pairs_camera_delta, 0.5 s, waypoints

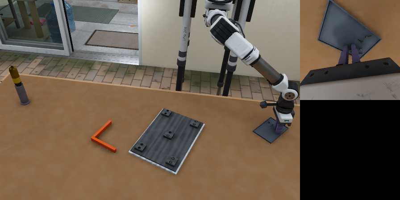R 589 134 1239, 8 77 63, 10 -64 76, 11. Base. Camera 1671, 1 -77 -64

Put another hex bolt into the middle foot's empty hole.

position x=+0 y=+2 z=+2 rotation rx=+0.0 ry=-0.1 rz=+0.0 grip=-11 | base forward=+0 left=+0 turn_left=+0.0
